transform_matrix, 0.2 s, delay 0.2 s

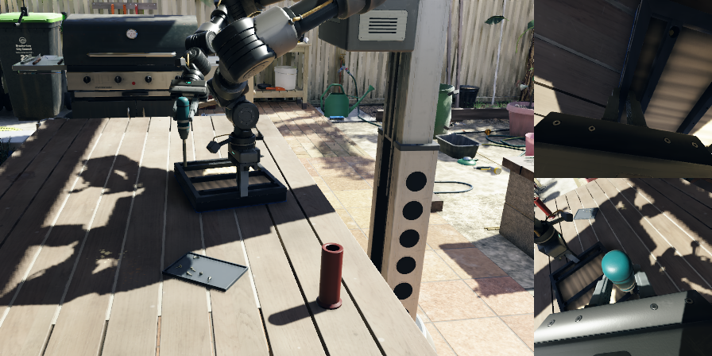R 544 -52 197, 18 75 -63, 97 -23 1, 36. L 384 166 46, 0 0 -100, 25 -97 0, 13. Base. Camera 453 1439 543, -10 -93 -34, -99 10 2
right matrix: 0.143 0.973 0.184 0.544 0.614 -0.232 0.754 -0.052 0.776 0.005 -0.631 0.197; gripper: 0.036
left matrix: 0.968 0.251 -0.003 0.384 0.251 -0.968 -0.002 0.166 -0.004 0.001 -1.000 0.046; gripper: 0.013
base: 0.000 0.000 0.000

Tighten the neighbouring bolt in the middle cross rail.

right matrix: 0.142 0.972 0.184 0.545 0.613 -0.233 0.755 -0.052 0.777 0.006 -0.629 0.205; gripper: 0.000
left matrix: 0.968 0.253 -0.002 0.384 0.253 -0.968 -0.001 0.166 -0.002 0.000 -1.000 0.046; gripper: 0.000
